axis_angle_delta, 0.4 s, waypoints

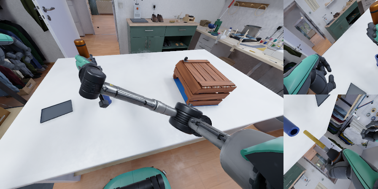R 586 65 1022, 90 -42 -12, 40 90 -15, 0, tips 34 65 102, 20 39 66, 5 38 66, -9 34 62, -22 32 59. L 559 305 1046, 17 -5 -98, -95 26 -18, 1, tips 17 -35 107, 18 -59 108, 7 -43 74, -10 -40 66, -21 -39 59. Base. Head -14 37. Camera 162 -20 1244, 65 -19 -74, -23 -97 4

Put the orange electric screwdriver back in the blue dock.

right position: -2.6 0.9 -2.4; rotation: 0.39 0.80 -0.46 0.4; thumb: 0.0 0.0 0.0; index: 0.1 0.8 -0.9; middle: 0.0 0.9 -0.8; ring: -0.2 1.0 -0.7; little: -0.1 0.9 -1.1
left position: 0.0 0.0 0.0; gripper: 0.1; thumb: 0.0 0.0 0.0; index: 0.0 0.0 0.0; middle: 0.0 0.0 0.0; ring: 0.0 0.0 0.0; little: 0.0 0.0 0.0
base: 0.0 0.0 0.0
